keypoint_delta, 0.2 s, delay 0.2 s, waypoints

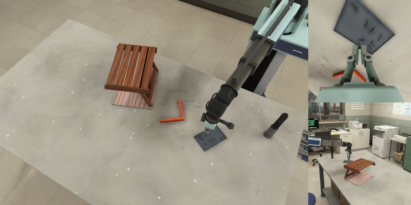R 276 1120 579, 1 100 6, -37 6 -93, 6. Base. Camera 1177, 0 83 55, 100 0 0

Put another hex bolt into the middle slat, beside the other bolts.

R423451502479485553476491568 B500500500
